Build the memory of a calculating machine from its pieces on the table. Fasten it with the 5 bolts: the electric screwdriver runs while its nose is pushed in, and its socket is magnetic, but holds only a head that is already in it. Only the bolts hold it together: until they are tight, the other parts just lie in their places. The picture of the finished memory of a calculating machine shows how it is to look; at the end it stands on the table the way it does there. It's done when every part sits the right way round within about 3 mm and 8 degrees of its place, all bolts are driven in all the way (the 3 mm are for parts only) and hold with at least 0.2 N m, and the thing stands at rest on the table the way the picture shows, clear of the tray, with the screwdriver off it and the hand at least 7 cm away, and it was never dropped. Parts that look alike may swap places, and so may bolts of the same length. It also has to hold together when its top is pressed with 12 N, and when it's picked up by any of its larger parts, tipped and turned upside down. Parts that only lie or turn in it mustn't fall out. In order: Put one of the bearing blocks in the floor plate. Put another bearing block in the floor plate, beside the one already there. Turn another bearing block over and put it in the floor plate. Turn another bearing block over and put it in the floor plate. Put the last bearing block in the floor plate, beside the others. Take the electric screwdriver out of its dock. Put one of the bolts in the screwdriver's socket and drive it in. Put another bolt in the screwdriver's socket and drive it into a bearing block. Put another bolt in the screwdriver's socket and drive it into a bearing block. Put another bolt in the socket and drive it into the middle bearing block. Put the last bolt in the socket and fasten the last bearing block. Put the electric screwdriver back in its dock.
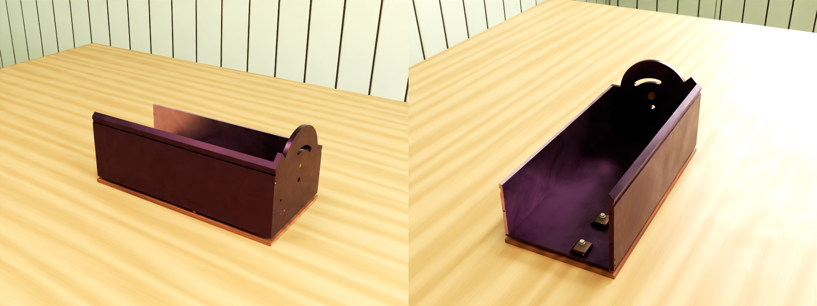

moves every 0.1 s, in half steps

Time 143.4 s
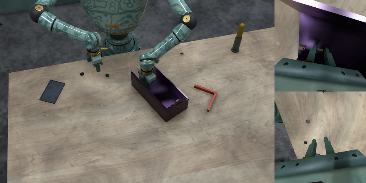C554 R434865550500600499536499407026e369789577 L500901545501600499560498420028e554808578

R485512513500502500500 L502476500
R471522528 L500454500
R455532543500504500500 L498430502
R441542552500506500500 L500410502
R432550559500506500500 L502398502e522436503
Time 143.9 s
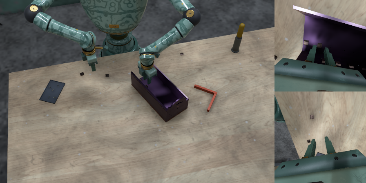C554 R427870557500600499534499406030e360792581 L501889545501600498560498420028e558800579

R429554562500508500505 L503400503
R430554564500508500500 L503412503
R442556557500506500500 L503432505
R455560543500504502500 L501454504
R474556527 L500476502
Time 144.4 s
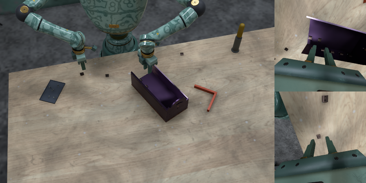C554 R409887573500600499527499404035e346800591 L501866546501600498560498420028e562788580

R489544512
R497526503500502500503 L500498500
hold
R500500502500500500495
hold
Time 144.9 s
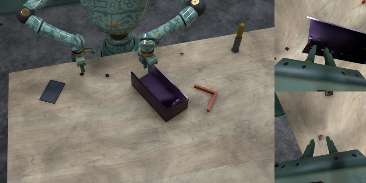C554 R407893574500600499527499404038e346803592 L501865546501600499560498420028e562788580

R500500500
hold
hold
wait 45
R500502502500500500503
R500514502
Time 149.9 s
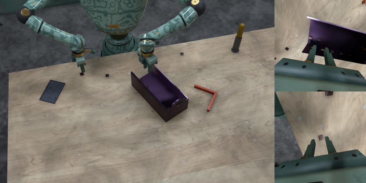C554 R407894574500600499527499404037e346803592 L501865546501600499560498420028e562788580

R502528502500498500492
R502540502
R502544502500498500500
R502536502
R500522500
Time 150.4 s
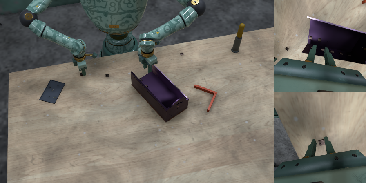C554 R408903575499600500528500404029e348809592 L501865546501600499560498420028e562788580

R498510500
R500506500
R502506500
R502504502
R502504502
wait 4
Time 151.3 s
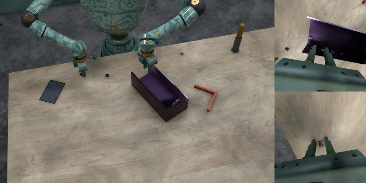C554 R407905575499600500528500404028e349810592 L501865546501600499560498420028e562788580

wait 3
R502502502
R502498502
hold
hold
R500498500500500500497
hold
hold
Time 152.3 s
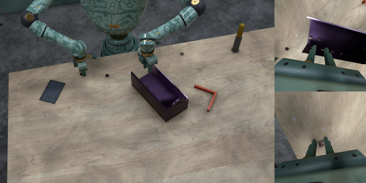C554 R408905575499600500528500404026e349810592 L501865546501600499560498420028e562788580

R500500502500500500497
hold
R500498502500500500497
R500498500
R500500500500500500497
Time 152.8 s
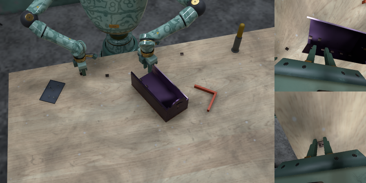C554 R407905575499600500528500404020e349810592 L501865546501600499560498420028e562788580

R500500500
hold
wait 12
R500498502500500500490 L500498502500500502500
R500486500500500500490 L490498506500496508500
R500472500498500498490 L480498514502488519500
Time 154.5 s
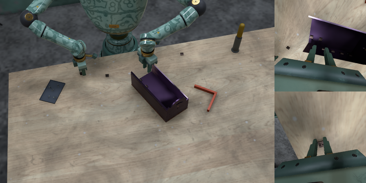C554 R407904575499600500528500404020e348810592 L501865547499600499561500420028e563788581

R506454499500508492500 L463498527505478534500
R513442499500518484500 L451500536508468547505
R525448499502530472500 L442498540513464554500
R537464498505540460500 L437496541516464557500
R542476497509546453500 L437494543522466558500
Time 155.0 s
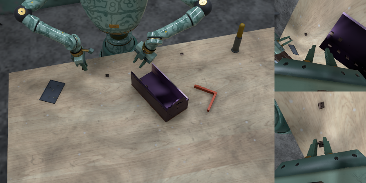C554 R414891574523597499503498400020e340807599 L486864556454589502573539444033e572795589

R542478495511548451500 L439492544526468559500
R544476495515548450500 L441490544528470559500
R544474495520546449500 L443490545530472558500
R542474495524544448500 L443490543534474557503
R543474493528540447500 L442490540536478557500
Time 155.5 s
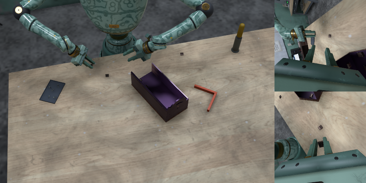C554 R425884572563578497466523409020e333814611 L471863568416553506551583478036e577808599

R542474495532538448500 L443492534533482553500
R540474495534536448500 L442496528529486543497
R538472496536532449500 L449500519520492529500
R538470494538528447500 L459504511
R538470494542524448500 L476504505503498505500
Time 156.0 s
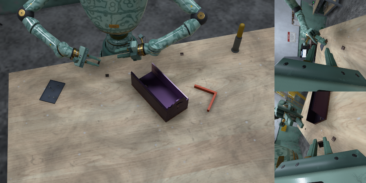C554 R435877571590543495464567435020e334825619 L458863573404528506528596498033e572825604

R538470496544520448500 L489502502
R537470498544514448500
R536470496547510447500 L500500502
R534470495547506447500
R533468497546502449500
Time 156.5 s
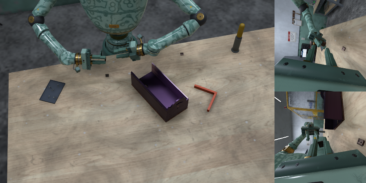C554 R444869569600499495499597474020e344841624 L457863573404527505527596499033e571826603

R529470498543498454500
R525474497535496461500
R525482497525496473500
R527486498513498487500
R520492500505500495500
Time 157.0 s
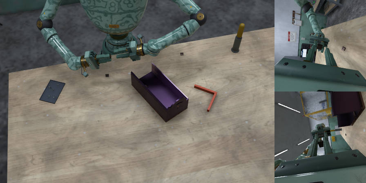C554 R451864569597475494525597498020e355849623 L457863573404527505527596499033e571826603

hold
hold
hold
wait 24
L493500503498502500500
L485504505496502501503
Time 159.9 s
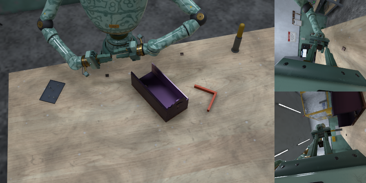C554 R452863569597475494525597498020e355849624 L457863574404527506527596498033e571826603

L478506505494502501500
L476506505496502501493
L479504503498502500500
L483504502
hold
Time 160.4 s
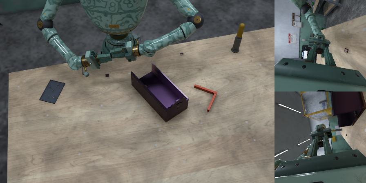C554 R452863569597475494525597498020e355849624 L451865574404527507527596495028e567829601

hold
hold
L500500500498500500486
hold
L500500502500500500500
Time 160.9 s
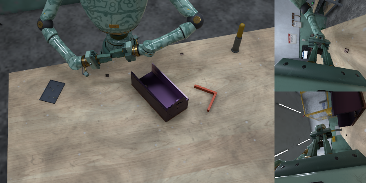C554 R452863569597475494525597498020e355849624 L451865574404527506527596494019e567829600

hold
L500498502500500500494
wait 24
R500500500500500500515 L500500500500500500490
R500500500500500500512
hold
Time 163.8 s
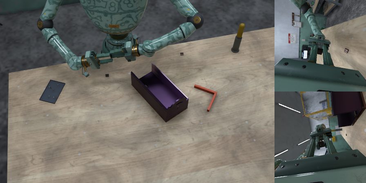C554 R452863569597475494525597498035e355849623 L451865574404527506527596494019e567829600

hold
R496500501 L504498501
R481502502500500502500 L516494500
R466504505501500506500 L534494495497500495500
R451504509500500516500 L549498484490502488500
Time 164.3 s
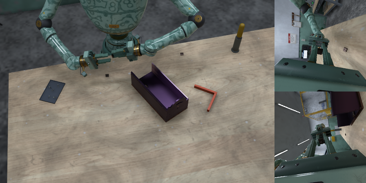C554 R448864569597477494523597498032e352848624 L455864574404529506528596494019e569827602

R440504511501500531500 L558506472483508476500
R430500511503500550500 L566516459474512461500
R424496512505498562500 L575522449466516449500
R419492515504498566500 L578522444465520445500
R416490516503498568500 L579522440468524444500
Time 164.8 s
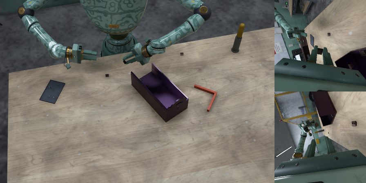C554 R430864572597522494478598501032e331825626 L473868563421561505556576467019e574810597

R415490516505500569500 L581522438470526442500
R413490515505500569500 L581520438472528441500
R410488517505498569500 L579520440476530441500
R408486516505498569500 L577522441478532442500
R406486516505498569500 L579522440482534443500
